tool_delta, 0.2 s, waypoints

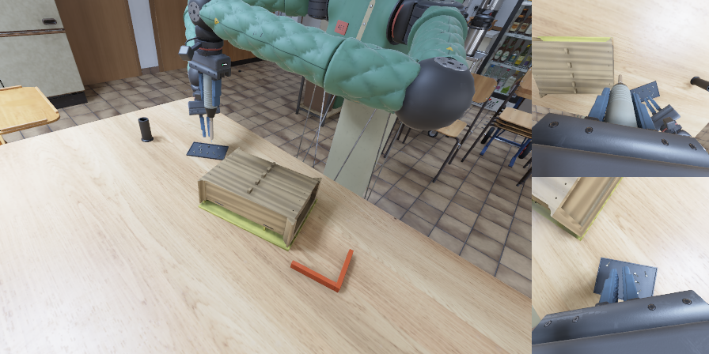R -175 531 892, 16 87 -48, -96 1 -30, 9. L -125 311 712, -1 100 0, -76 -1 65, 37. Base. Camera 621, 6 63 78, 100 -9 0

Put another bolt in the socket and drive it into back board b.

R490501511491476520501 L520480509500500487490 B500500500
